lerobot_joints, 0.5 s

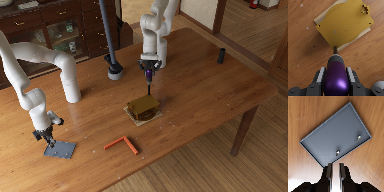R joints -73 49 -62 107 52 57 90, 404 -573 91, 0 0 -100, 98 21 0, 12. L joints 13 22 -42 99 15 65 -23, 349 51 242, 0 -1 -100, -59 -81 1, 34. Camera 1343 -610 1194, -61 39 -69, 53 85 0
{"right_j1.pos": -73.2, "right_j2.pos": 49.2, "right_j3.pos": -61.7, "right_j4.pos": 107.5, "right_j5.pos": 52.3, "right_j6.pos": 57.4, "right_j7.pos": 90.1, "right_grip.pos": 14, "left_j1.pos": 12.8, "left_j2.pos": 21.6, "left_j3.pos": -41.9, "left_j4.pos": 98.7, "left_j5.pos": 15.2, "left_j6.pos": 65.4, "left_j7.pos": -23.3, "left_grip.pos": 40}

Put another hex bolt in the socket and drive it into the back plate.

{"right_j1.pos": -68.8, "right_j2.pos": 47.9, "right_j3.pos": -55.1, "right_j4.pos": 108.1, "right_j5.pos": 50.4, "right_j6.pos": 52.4, "right_j7.pos": 71.8, "right_grip.pos": 14, "left_j1.pos": 12.5, "left_j2.pos": 22.0, "left_j3.pos": -41.8, "left_j4.pos": 99.9, "left_j5.pos": 15.3, "left_j6.pos": 63.9, "left_j7.pos": -23.2, "left_grip.pos": 0}
